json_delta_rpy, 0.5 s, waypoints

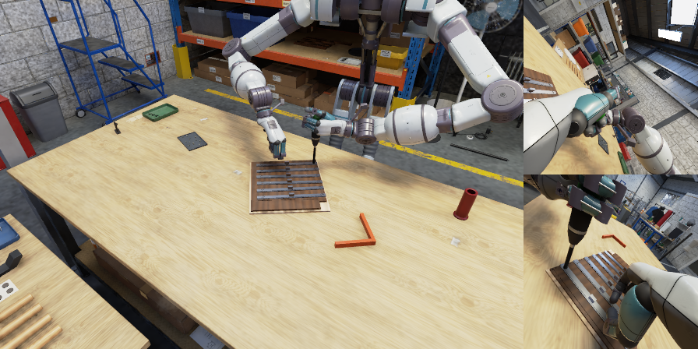R 541 -199 60, 1 0 -100, 65 76 1, 1, tips 24 43 133, 27 74 135, 9 54 92. L 429 -124 219, -29 -95 10, -96 29 -1, 0, tips 85 -116 98, 31 -60 99, 7 -54 93. Base. Camera 1591 313 844, -70 -39 -60, -47 88 -3

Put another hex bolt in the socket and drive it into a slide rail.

{"right": {"position": {"x": 0.2, "y": 0.2, "z": 0.6}, "grip": 0.00, "thumb": {"thumb_x": 0.1, "thumb_y": -0.1, "thumb_z": -0.2}, "index": {"index_x": 0.0, "index_y": 0.0, "index_z": -0.1}, "middle": {"middle_x": 0.0, "middle_y": -0.3, "middle_z": -0.4}}, "left": {"position": {"x": 0.9, "y": 2.9, "z": 2.7}, "rotation": {"roll": -0.4, "pitch": 0.3, "yaw": 0.6}, "thumb": {"thumb_x": -2.1, "thumb_y": -1.1, "thumb_z": 0.1}, "index": {"index_x": 0.0, "index_y": 0.5, "index_z": -3.5}, "middle": {"middle_x": 0.1, "middle_y": -0.8, "middle_z": -3.5}}, "base": {"forward": 0.4, "left": 0.2, "turn_left": 0.0}}
